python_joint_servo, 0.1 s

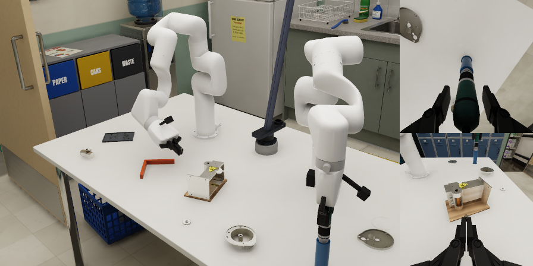R joints 5 8 -5 147 80 70 -152, 404 -131 118, 0 92 -39, 100 0 0, 2. L joints -8 11 -27 108 6 63 75, 496 609 208, 0 0 -100, 93 37 0, 56. Camera 1446 1161 953, -61 -67 -42, -73 69 -5
right.servo_j([0.080, 0.136, -0.088, 2.559, 1.389, 1.229, -2.658])
right.gripper.move(0.002)
left.servo_j([-0.131, 0.200, -0.473, 1.876, 0.104, 1.094, 1.304])
left.gripper.move(0.056)

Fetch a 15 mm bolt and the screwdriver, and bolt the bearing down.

right.gripper.move(0.000)
left.gripper.move(0.020)
